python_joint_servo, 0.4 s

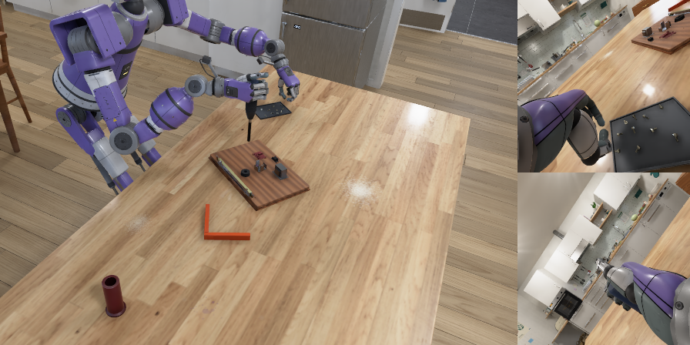R joints 53 11 -28 120 -3 -45 112, 587 11 1070, 53 84 3, 84 -53 2, 0, tips 65 95 80, 22 49 84, 5 46 83, -12 45 82. L joints 45 59 -14 87 75 -54 -24, 537 397 801, 6 -2 -100, -91 40 -6, 1, tips 18 -35 106, 18 -59 108, 6 -44 72, -10 -40 66. Torso joints 384. Base. Camera 1054 -1205 1717, -28 74 -62, 91 41 8
right.servo_j([0.917, 0.199, -0.482, 2.102, -0.056, -0.791, 1.962])
right.gripper.move(0.000)
right.move_thumb(0.065, 0.095, 0.080)
right.move_index(0.022, 0.049, 0.084)
right.move_middle(0.005, 0.046, 0.083)
right.move_ring(-0.012, 0.045, 0.082)
left.servo_j([0.792, 1.030, -0.242, 1.525, 1.312, -0.942, -0.415])
left.gripper.move(0.001)
left.move_thumb(0.018, -0.035, 0.106)
left.move_index(0.018, -0.059, 0.108)
left.move_middle(0.006, -0.044, 0.072)
left.move_ring(-0.010, -0.040, 0.066)
torso.move(0.384)
base.move(0.000, 0.000, 0.000)

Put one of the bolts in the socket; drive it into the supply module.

right.servo_j([0.922, 0.201, -0.484, 2.104, -0.053, -0.801, 1.959])
right.move_thumb(0.064, 0.095, 0.080)
right.move_index(0.022, 0.049, 0.080)
right.move_middle(0.005, 0.046, 0.078)
right.move_ring(-0.012, 0.044, 0.079)
left.servo_j([0.795, 1.016, -0.250, 1.506, 1.330, -0.942, -0.466])
left.gripper.move(0.002)
left.move_thumb(0.017, -0.035, 0.106)
left.move_middle(0.006, -0.044, 0.074)
